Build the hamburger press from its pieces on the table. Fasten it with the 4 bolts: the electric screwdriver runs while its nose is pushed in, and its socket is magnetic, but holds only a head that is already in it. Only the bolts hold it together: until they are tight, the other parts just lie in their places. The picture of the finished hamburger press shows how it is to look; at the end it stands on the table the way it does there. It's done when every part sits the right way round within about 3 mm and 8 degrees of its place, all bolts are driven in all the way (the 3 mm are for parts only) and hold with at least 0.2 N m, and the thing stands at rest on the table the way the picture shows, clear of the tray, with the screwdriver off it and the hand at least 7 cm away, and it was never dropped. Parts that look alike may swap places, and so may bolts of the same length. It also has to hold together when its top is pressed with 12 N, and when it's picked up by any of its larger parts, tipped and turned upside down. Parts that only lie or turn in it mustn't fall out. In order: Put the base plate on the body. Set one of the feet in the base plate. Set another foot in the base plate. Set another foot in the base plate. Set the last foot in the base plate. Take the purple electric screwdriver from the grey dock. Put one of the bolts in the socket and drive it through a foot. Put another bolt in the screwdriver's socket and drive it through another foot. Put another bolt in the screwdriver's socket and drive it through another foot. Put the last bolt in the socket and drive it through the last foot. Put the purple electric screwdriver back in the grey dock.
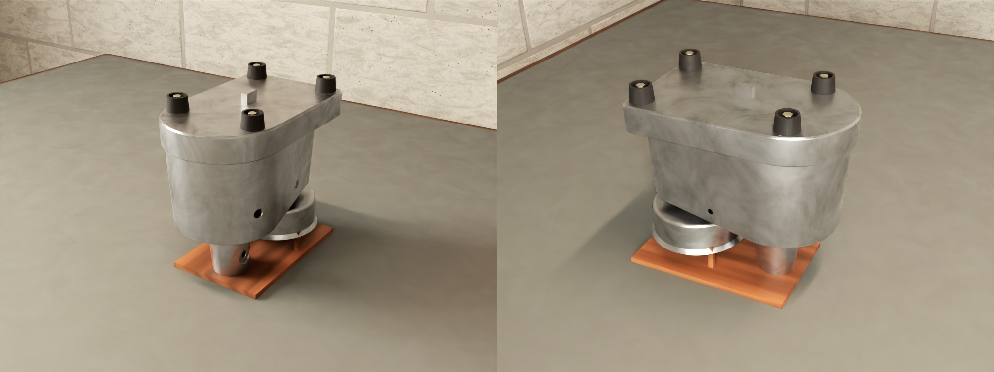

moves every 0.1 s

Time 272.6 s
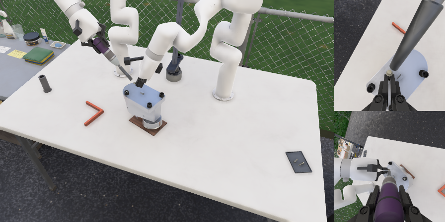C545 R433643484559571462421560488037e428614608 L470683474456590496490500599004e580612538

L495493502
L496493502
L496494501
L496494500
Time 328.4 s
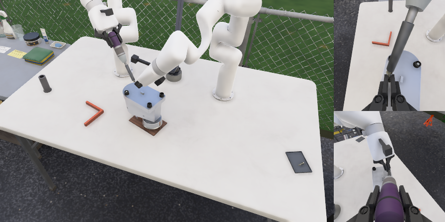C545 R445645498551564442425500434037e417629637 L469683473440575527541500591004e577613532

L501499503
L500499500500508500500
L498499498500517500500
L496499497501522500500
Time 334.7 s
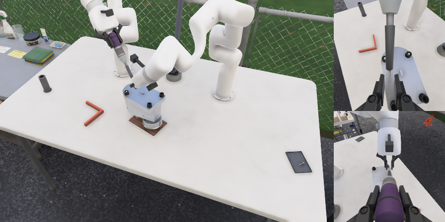C545 R445645497550564442424500434037e417629637 L469680469456575550574500567022e566617517

R500497500500500500500 L510492489498488498500
R502493500501500501500 L515494484498480498500
R506488498503500503500 L522496477497473497500
R513485496506500505500 L528500474497470496500
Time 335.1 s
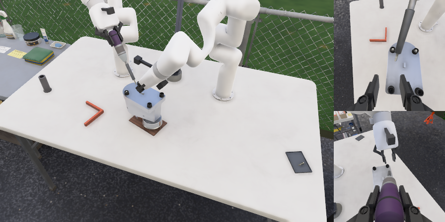C545 R446642497548567444424500435037e418627635 L476678462446578532551500586040e573614524

R522486491508500507500 L532501472498469495500
R531487487510500509500 L537503469498468495500
R537492483512500510500 L538504471498469495500
R542495482512500511500 L540504472499470495500
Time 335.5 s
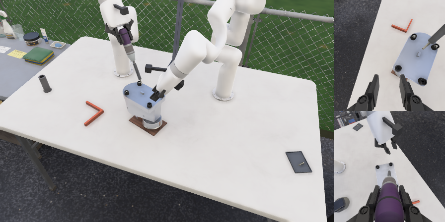C545 R459639491538581456424500435037e423619623 L491679450443582506509499600040e581612534

R543499481512500511500 L543505472499470495500
R544500482511500510500 L544507474500471495500
R542504482511500509500 L543508476500471494500
R539506484510500509500 L544509477501471494500
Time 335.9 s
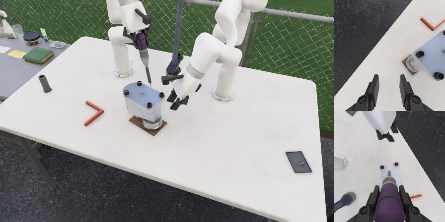C545 R477640484525593471424500435037e428613602 L509682439452586484468499595040e585613542

R533509487509500508500 L543508480501472495500
R528509489508499507500 L546508479502471495500
R522510491507499506500 L547509480503471496500
R514510493505500505500 L546509481503472496500
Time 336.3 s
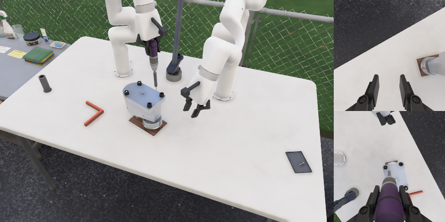C545 R487645480515597482425500434037e432613584 L528686431466589470432499574040e585613546

R509509496504500503500 L548511481503472496500
R505508499503500502500 L549511481503472496500
R501505499502500501500 L551512481504472497500
L549512483504472497500
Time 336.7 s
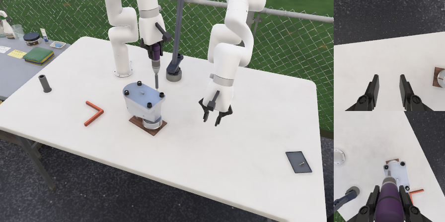C545 R489648479512598486425500434037e434614579 L549691424483592465409499541040e583613545

L546511486504472498500
L546511488504472498500
L550512488505472499500
L548512489505473499500
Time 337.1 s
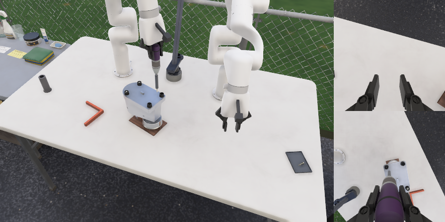C545 R489649479512598486425500434037e434614579 L568695419499595468400499502040e582612540

L549513489504472500500
L550514489504472500500
L550515491505472501500
L547515493505472501500
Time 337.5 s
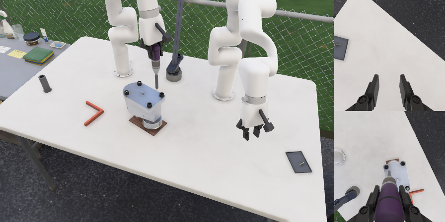C545 R489649479512598486425500434037e434614579 L588701415509597476407499462040e582613532

L546515495504472501500
L548517496503472502500
L549518496503472503500
L548519496504473503500
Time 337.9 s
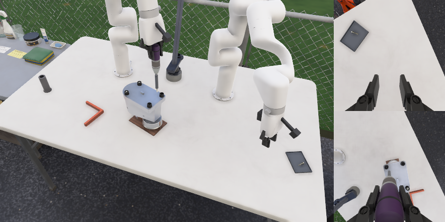C545 R489648479512598486425500434037e434614579 L608708413513598486430500429040e585614522

L548518496503472503500
L546519496502472503500
R500499500500500501500 L547521497502471504500
L545523499502472504500
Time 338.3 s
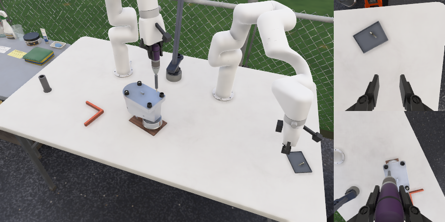C545 R489649479511598486425499434037e434614579 L628717411512599496464500407040e590618510

L544523502501472504500
L542525503500472504500
L540526504500472505500
L532527504500474505500
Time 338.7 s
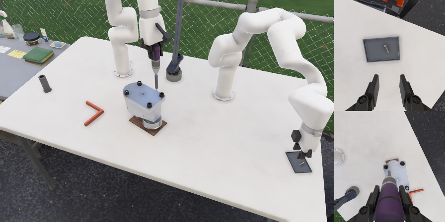C545 R489649479511598486425499434037e434614579 L644727412506600500504500400040e596623501

L526527503499476504500
L519527502499479503500
L515524501499482502500
R500498500 L509521501499486502500
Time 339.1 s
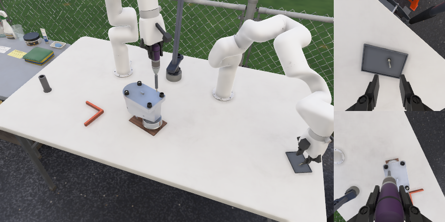C545 R489649479511598486425499434037e434614579 L652738413501600501532500405040e601629494

L505517500499490501500
L504511501499493501500
L500507500500496501500
hold
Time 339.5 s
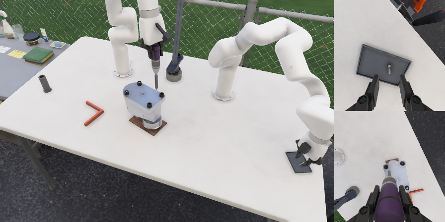C545 R489648479511598486425499434037e434614579 L653742413500600500541500409040e602631492

hold
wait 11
L501500500
hold
hold
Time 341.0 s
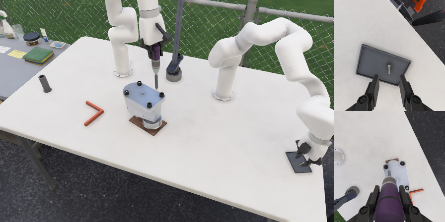C545 R489648479511598486425499434037e434614579 L653742413500600500541500409040e602631492

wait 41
R502500500
R504500500
R505501500
R505500500
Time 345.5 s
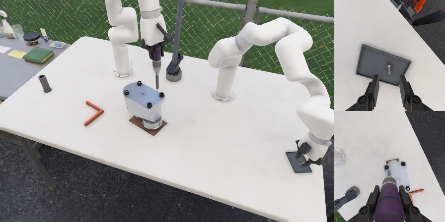C545 R490649479511598487425500434037e434614578 L653742413500600500541500409040e602631492

R505500500
R506500501
R506499500
R506499500
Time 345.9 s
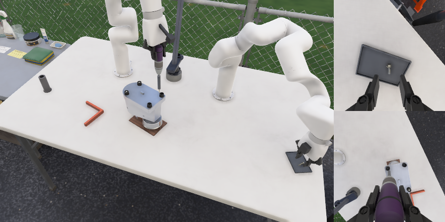C545 R493649479511598486425500434037e434614577 L653742413500600500541500409040e602631492

R506499500
R505500500
R504501500
R503502499
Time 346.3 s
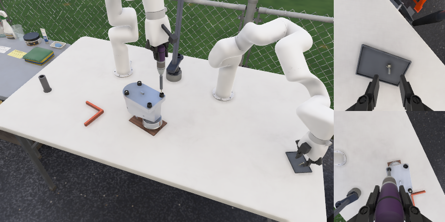C545 R495650479511598486425499434037e435614576 L653742413500600500541500409040e602631492

R502502499
R501501500
R500501500
R500501500
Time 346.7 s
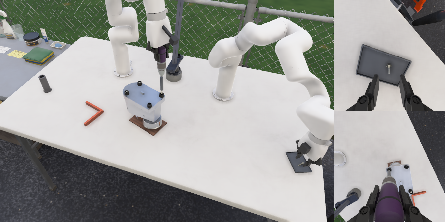C545 R496651479511598486425499434037e435614576 L653742413500600500541500409040e602631492

R499502500
R499501501
R499501500
R500501500
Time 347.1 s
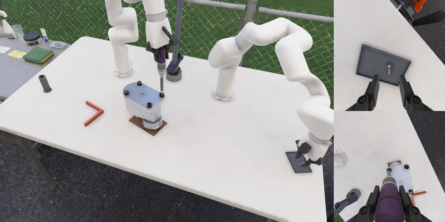C545 R495652479511598486425499434037e435614577 L653742413500600500541500409040e602631492

R500502500
R500502500
R500502500
R500501499
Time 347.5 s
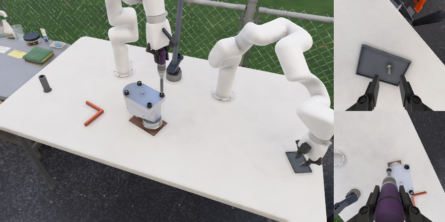C545 R495654479511598487425499434037e435614577 L653742413500600500541500409040e602631492

R500501499
R500502500
R500502501
hold
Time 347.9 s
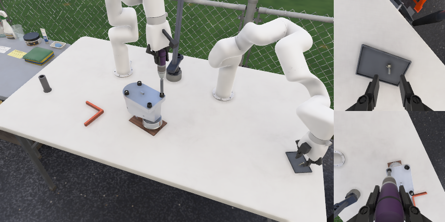C545 R495655479511598486425500434037e435614577 L653742413500600500541500409040e602631492

R499500500
R499501500
R499502500
R500498500
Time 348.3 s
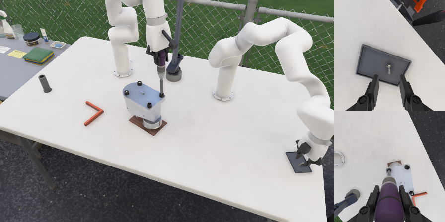C545 R495656479511598487425500434037e435614577 L653742413500600500541500409040e602631492

hold
hold
hold
hold
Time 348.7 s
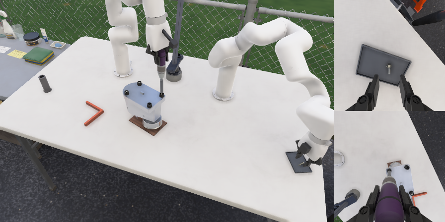C545 R495655479511598486425499434037e435614577 L653742413500600500541500409040e602631492

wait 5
R500499500
R500501501
R500502501
R500502500
R500501500
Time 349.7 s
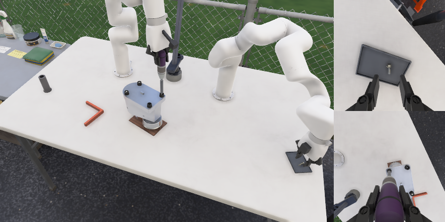C545 R495656479511598486425499434037e435614578 L653742413500600500541500409040e602631492

R500502500
R500502500
R500501500
R500499500
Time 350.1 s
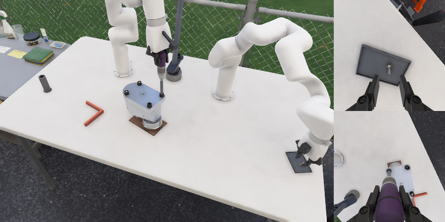C545 R495657479511598486425499434037e434614578 L653742413500600500541500409040e602631492

hold
hold
hold
hold
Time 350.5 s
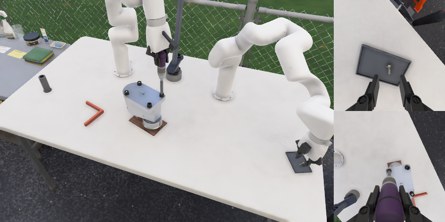C545 R495657479511598486425499434037e435614578 L653742413500600500541500409040e602631492

hold
hold
hold
hold
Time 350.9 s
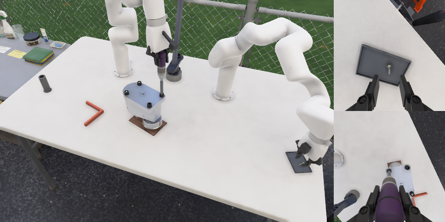C545 R495657479511598486425499434037e435614578 L653742413500600500541500409040e602631492

hold
hold
R500501500
R500503500
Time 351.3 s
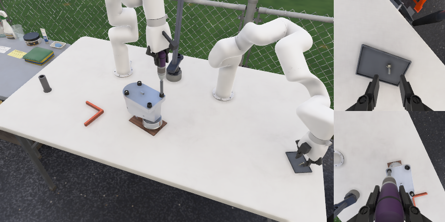C545 R495657479511598486425499434037e434614578 L653742413500600500541500409040e602631492

R500505500
R500506500
hold
R500505500
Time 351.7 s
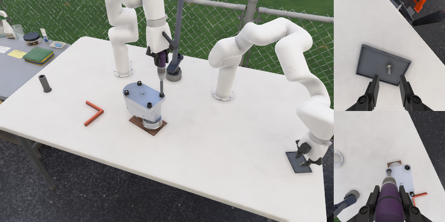C545 R495657479511598486425499434037e434614578 L653742413500600500541500409040e602631492

hold
R500506500
hold
hold
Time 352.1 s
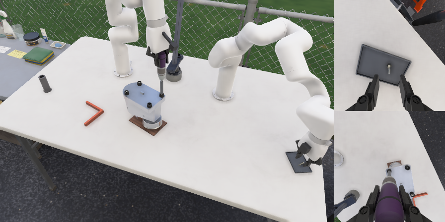C545 R495657479511598486425499434037e434614578 L653742413500600500541500409040e602631492

R500505500
R500506500
hold
hold
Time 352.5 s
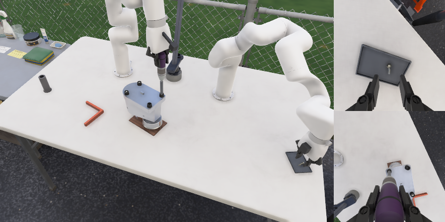C545 R495658479511598486425499434037e434614578 L653742413500600500541500409040e602631492

R500506500
hold
hold
R500506500
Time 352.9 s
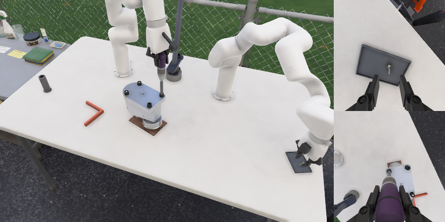C545 R495658479511598486425499434037e434614578 L653742413500600500541500409040e602631492

hold
hold
hold
R500506500
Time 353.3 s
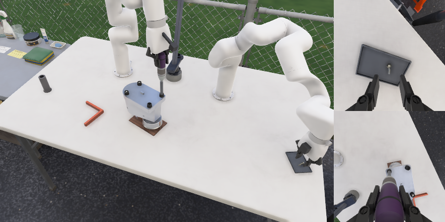C545 R495658479511598486425499434037e434614578 L653742413500600500541500409040e602631492

hold
R500506500
hold
R500506500
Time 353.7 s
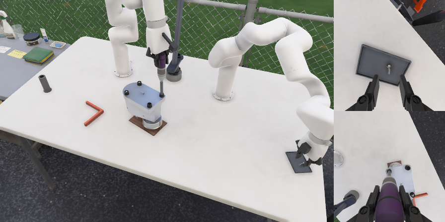C545 R495658479511598486425499434037e434614578 L653742413500600500541500409040e602631492

hold
hold
R500506500
hold
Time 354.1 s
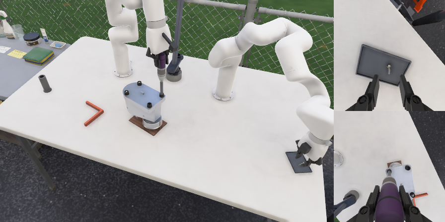C545 R495659479511598486425499434037e434614578 L653742413500600500541500409040e602631492

R500506500
hold
R500506500
hold
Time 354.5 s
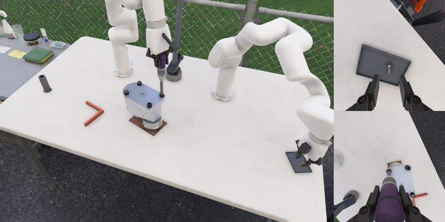C545 R495659479511598486425499434037e434614578 L653742413500600500541500409040e602631492

R500506500
hold
R500506500
hold
